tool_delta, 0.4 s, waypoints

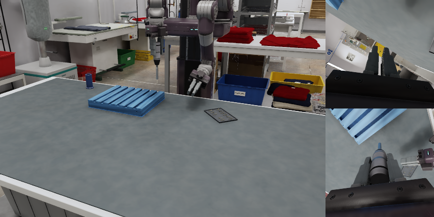R -28 246 1284, 0 100 -1, 74 0 68, 34. L 137 432 1254, -45 44 -78, 88 36 -31, 12. Base. Camera 532, 0 38 92, 100 0 0

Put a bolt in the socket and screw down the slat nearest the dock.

R592503519500501488466 L497542494476518460500 B500500500
